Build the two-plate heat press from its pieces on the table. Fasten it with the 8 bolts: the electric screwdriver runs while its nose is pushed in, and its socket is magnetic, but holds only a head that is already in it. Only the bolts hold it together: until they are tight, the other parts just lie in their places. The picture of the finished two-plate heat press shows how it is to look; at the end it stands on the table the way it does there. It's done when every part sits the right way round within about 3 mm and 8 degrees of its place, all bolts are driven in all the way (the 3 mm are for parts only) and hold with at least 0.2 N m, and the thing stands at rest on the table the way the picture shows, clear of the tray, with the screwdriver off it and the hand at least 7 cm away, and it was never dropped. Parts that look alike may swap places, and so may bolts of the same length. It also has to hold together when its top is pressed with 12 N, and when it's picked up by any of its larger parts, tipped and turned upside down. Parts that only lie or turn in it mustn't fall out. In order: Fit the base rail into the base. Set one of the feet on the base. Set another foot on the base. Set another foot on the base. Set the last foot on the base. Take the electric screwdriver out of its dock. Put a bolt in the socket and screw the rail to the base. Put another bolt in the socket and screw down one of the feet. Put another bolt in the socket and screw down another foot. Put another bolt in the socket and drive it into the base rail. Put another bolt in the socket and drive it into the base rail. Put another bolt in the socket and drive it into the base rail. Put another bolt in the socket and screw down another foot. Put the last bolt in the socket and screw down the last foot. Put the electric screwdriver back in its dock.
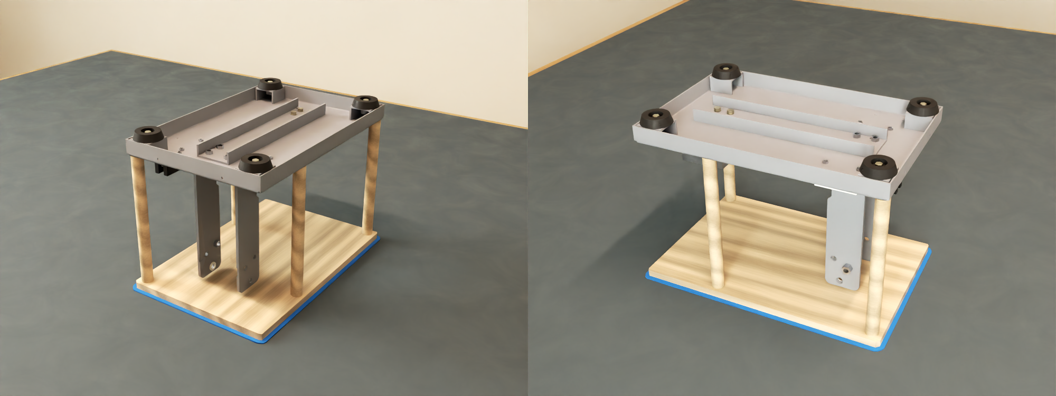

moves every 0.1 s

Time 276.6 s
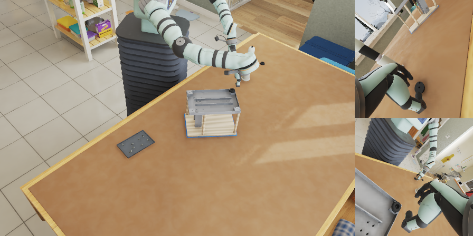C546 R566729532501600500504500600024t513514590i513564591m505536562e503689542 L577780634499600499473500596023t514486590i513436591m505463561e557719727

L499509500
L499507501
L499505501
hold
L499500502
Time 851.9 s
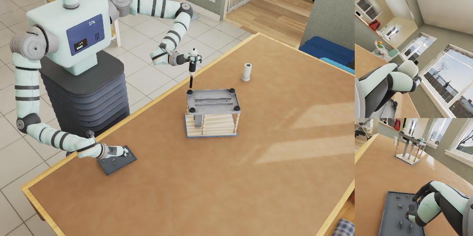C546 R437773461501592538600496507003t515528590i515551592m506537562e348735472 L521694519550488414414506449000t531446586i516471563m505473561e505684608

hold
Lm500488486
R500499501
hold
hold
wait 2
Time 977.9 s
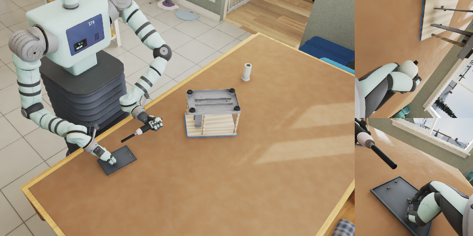C546 R428781460526593527573499431003t515528591i515551592m506536562e337747503 L479754485558458430463410524000t531446586i516471563m505473561e480716570

L496502494
L492504490
L489506487i502491478e485504486
L490505488
L492503491
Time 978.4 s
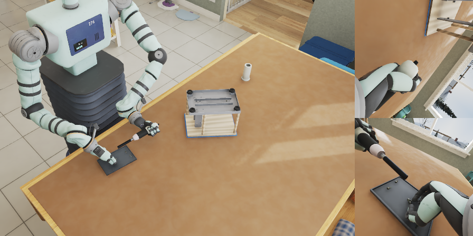C546 R428781460526593527573499431003t515528591i515551592m506536562e338747503 L475757479558457430462410524000t531446586i517471563m505473561e474719565

L495501496
hold
L500498501
Li501491478
hold
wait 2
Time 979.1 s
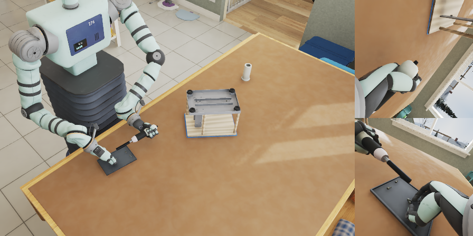C546 R428781460526593527573499431003t515528591i515551592m506536562e338747503 L474758477558458430463410524000t531446586i516471563m505473561e472719564

hold
hold
hold
hold
hold
hold
hold
hold
hold
hold
hold
hold
hold
hold
hold
hold
hold
hold
hold
hold
hold
hold
hold
Lm500488485
hold
hold
hold
hold
hold
hold
Lm500488486
hold
hold
hold
hold
hold
hold
hold
hold
hold
hold
hold
hold
Li501491478m501488486
hold
hold
hold
hold
hold
hold
Lm500488486
hold
hold
hold
hold
hold
hold
Lm500488487
hold
hold
hold
hold
hold
hold
hold
Lm499488486
hold
hold
hold
hold
Lm501488486
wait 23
Li502491478m500488486
hold
hold
hold
hold
hold
Li501491478
hold
hold
hold
hold
hold
hold
hold
hold
hold
hold
hold
hold
Lt497490494
hold
hold
hold
hold
R500499501
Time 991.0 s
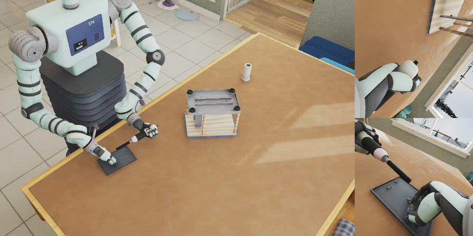C546 R428781460526593527573499431003t515528591i515551592m506536562e338747503 L474758477558458430463410524000t530446586i516471563m505473561e472719564

R502501501
R503503502
R504503502499499500500
R504504502i500501500
R502503502500500501500
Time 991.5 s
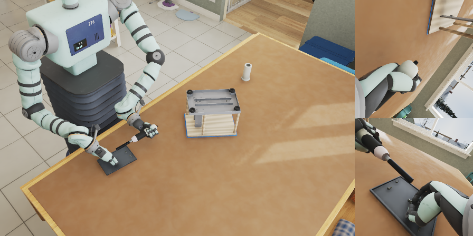C546 R430783460526593526573499432002t515528590i515549590m506536562e339747503 L474758478558458430463410524000t530446586i516471563m505473561e472719564

hold
Ri499502502
Ri499503503
hold
hold
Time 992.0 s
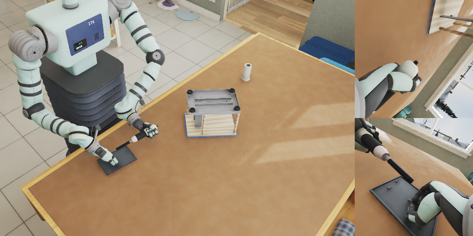C546 R430783460526593527573499432002t515528590i515549590m506536562e339747503 L474758478558458430463410524000t530446586i516471563m505473561e472719564

Rt499499501i499504503 Lm500488485
Ri499503502 Lt498490493
Ri500501501
Rt500502499i500498499m500500499
Rt500505498i501495498m500500497
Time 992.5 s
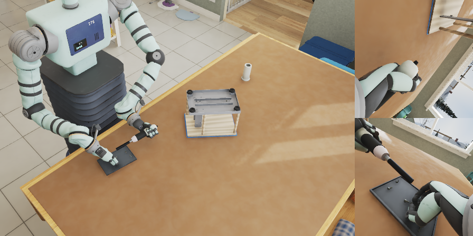C546 R430783460526593526573499432002t515529590i515551591m506536562e339747503 L474758478558458430463410524000t531446586i516471563m504473561e472719564

Rt500506498i501494498
Rm500500497 Lm500488486
R500501502t500502500i500498500m500500497
Rt500503499i500497499
Rm500500497
Rt500503499
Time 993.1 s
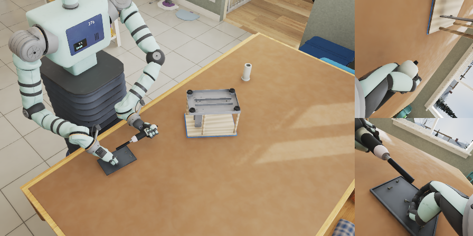C546 R430783460526593527573499432000t515532588i516547590m506537557e339747503 L474758478558458430463410524000t531446586i516471563m504473561e472719564

Rm500500497
hold
Rm500500498
Rm500501498
hold
R500498502
R500494501
R499490501504501500500t501504499i501496499
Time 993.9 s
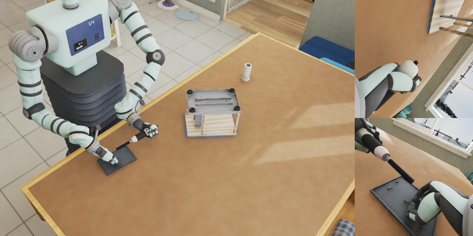C546 R430783460526593527573500432000t515532589i516547590m506538553e339747503 L474758477558458430463410524000t531446586i516471563m504473561e472719564

R499487501509503500500
R499486501513505501500 Lm501488486
R499488501516506502500t500505498i501495498
R500489501517506502500
R500489501517506501500
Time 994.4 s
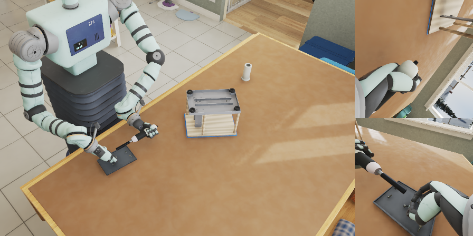C546 R430777460527584547566519428000t515532590i516546591m506538553e342747499 L474758477558458430463410524000t531446586i516471563m505473561e472719564

R500489501516506501500t500506498
R499489502516505502500
R499489502517505502500 Lm500488486
R499490502517506501500
R501492503512505501500
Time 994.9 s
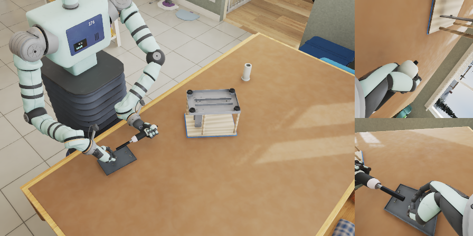C546 R430771461532566568558543431000t515533590i516546591m506538553e344746493 L474758477558458430463410524000t531446586i516471563m505473561e472719564

R504494504506502501500
R504496504t501505496e506501501
R501498503501500500500
hold
hold
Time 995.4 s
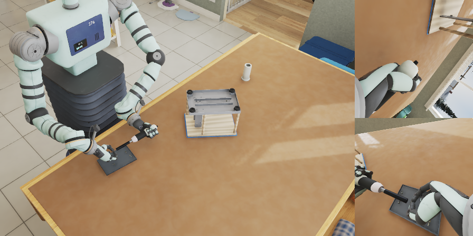C546 R431770463532562571556548433000t515532590i516546591m506538553e346746493 L474758477558458430463410524000t531446586i516471563m505473561e473719564

R500498501
hold
Rt501506497
hold
hold
R501498502499501500500
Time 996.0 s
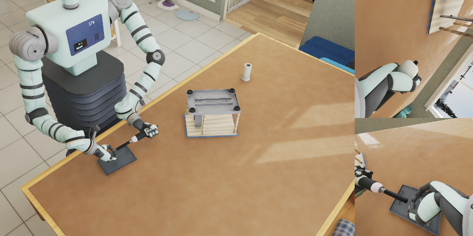C546 R431770462532562571556548433000t515533590i516546591m506538553e346746493 L474758477558458430463410524000t531446586i516471563m505473561e473719564

R502498503 Lm499488487
R502498504
R502498503
R501499503
hold
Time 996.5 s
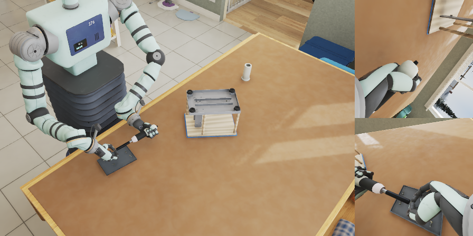C546 R432770463533563571555548432000t515533590i516546591m506538553e347746494 L474758477558458430463410524000t531446586i516471563m504473561e473719564

R500500502
Lm501488486
R499499502498498502500
R500498501495496506500
R501496501493494509500
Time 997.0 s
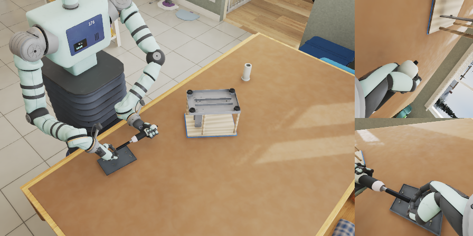C546 R432770464528566569555548432000t515533590i516546591m506538553e347746492 L474758477558458430463410524000t531446586i516471563m505473561e473719564

R501496500491493510500
R500496500492493510500
R500496500493494508500
R500497501496496505500
R500498501498499502500
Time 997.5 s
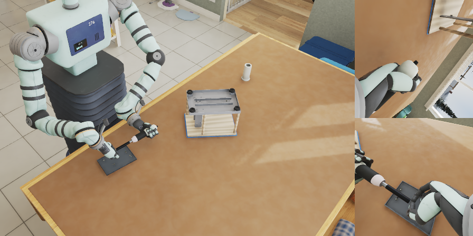C546 R432770463510578562556548432000t515533590i516546591m506538553e350743486 L474758477558458430463410524000t531446586i516471563m505473561e472719564

R500498501496500498500
R500497502492501495500
R499498503489502493500
R499498503487502492500
R499498502486502491500
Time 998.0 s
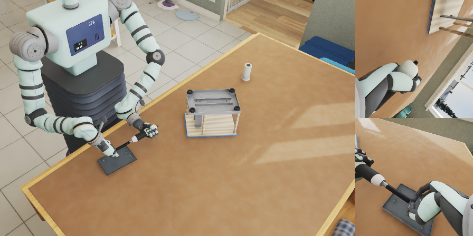C546 R432770463518585549558531424000t515533590i516546591m506538553e346745491 L474758477558458430463410524000t531446586i516471563m505473561e473719564

R499498502486502491500
R500498502486502491500
R500498502486502491500 Lm500488486
R499498502486503491500
R499500503486503491500
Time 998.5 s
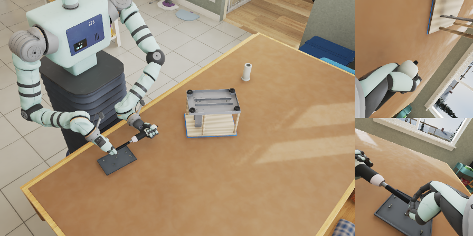C546 R432769462535591524557500418000t515533590i516546591m506538553e338747502 L474758477558458430463410524000t531446586i516471563m505473561e472719564

R499500503486502491500
R499498502485502491500t501505497
R499498501485502491500
R500500502486502491500
R500500502486503492500
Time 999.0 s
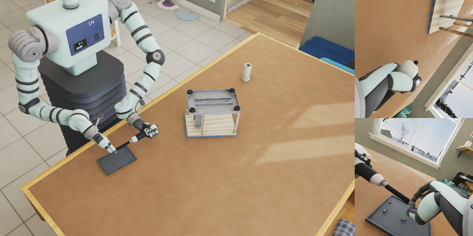C546 R432769462550587498551469420000t516533590i516546591m506538553e332747513 L474758477558458430463410524000t531446586i516471563m505473561e472719564

R499499502486503493500e496500518
R500498503491503498500e498500505
R501498503497503506500i500496498e503501495
R501497501504501510500
R500497500510499510500
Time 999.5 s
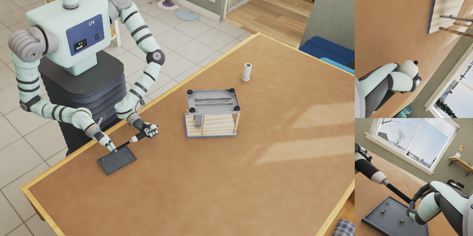C546 R433769463547587487549462422000t516533590i516546591m506538553e332747514 L474758478558458430463410524000t531446586i516471563m505473561e473719564

R500497500513498509500
R500497500514498509500t501506497
R500497500514498510500
R500498500514498510500
R501498500514497510500i501495498
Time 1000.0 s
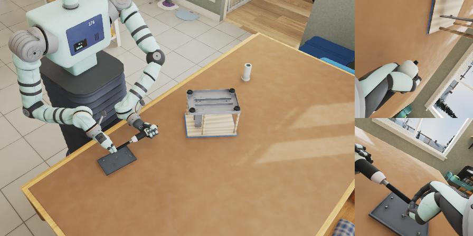C546 R432769463533594509555489418000t516533590i516546591m506538553e339748505 L474758477558458430463410524000t531446586i516471563m505473561e473719564

R501498500514497509500
R500498500513498509500 Lt497490494
R500498500513498510500
R500498500514498510500
R501498500514498509500
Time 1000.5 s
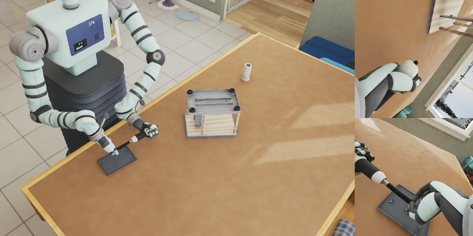C546 R432769463513592538558524422000t516533590i516546591m506538553e350747498 L474758477558458430463410524000t530446586i516471563m505473561e473719564

R501499500513498509500
R500499500513498509500
R500498501510498507500
R499498500506499505500
R499499501
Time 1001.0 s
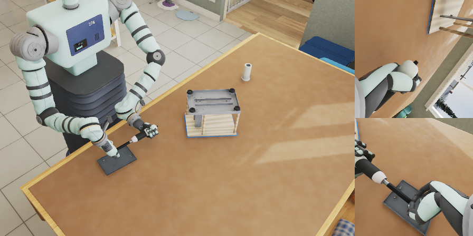C546 R432769463500583555556546431000t516533590i516546591m506538553e358745492 L474758477558458430463410524000t530446586i516471563m505473561e473719564

hold
R500498501500499500500t500505497
hold
R500498501500500500500
hold
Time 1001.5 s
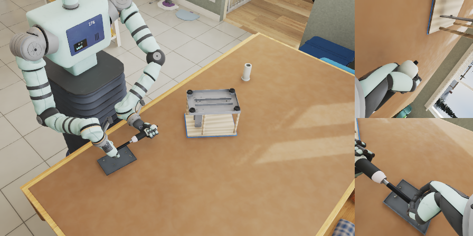C546 R432769463499582557556548432000t516533590i516546591m506538553e359745491 L474758477558458430463410524000t531446586i516471563m505473561e473719564

Lt498490493
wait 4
Rt500503498i500497498
Rt500501500i500499500
R499498500t500499500i500501500
R497499499t500498500i500502500
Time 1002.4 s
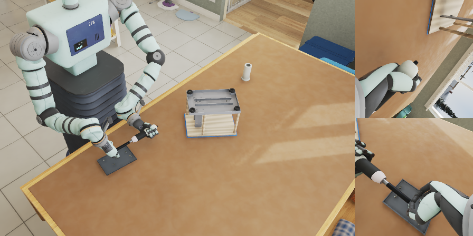C546 R432769463499582557556548432000t516533590i516546591m506538553e359745491 L474758477558458430463410524000t531446586i516471563m505473561e473719564

R494499497t500497500i500503500 L500497501
R491500493t500497500i500504500 L499494501
R492501490t499497500m500499504 L499489501
R495501488i499502500m500500505 L500482501
R499500487m499501506 L501477502e510489499
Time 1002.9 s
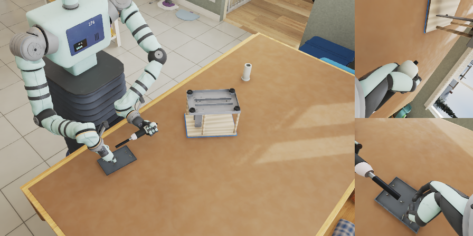C546 R428770458499582557556548432002t515529590i516550591m506537555e357745489 L474754477558458430463410524000t531446586i516471563m505473561e475718564

R501499487m499500505 L501476501
R501499489m500499504 L500478501
R500500493m500499503 L500482501
R500499496m500500502 L500487501
Rm500500502
